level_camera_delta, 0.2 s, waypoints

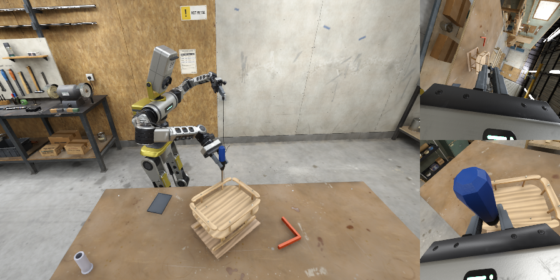R 43 624 817, 57 60 -57, -70 0 -71, 32. L 77 454 1423, 37 42 -83, 17 -91 -39, 13. Base. Camera 944, -2 51 86, 100 4 0

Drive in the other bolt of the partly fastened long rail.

R500505500501501501490 L500500500 B500500500
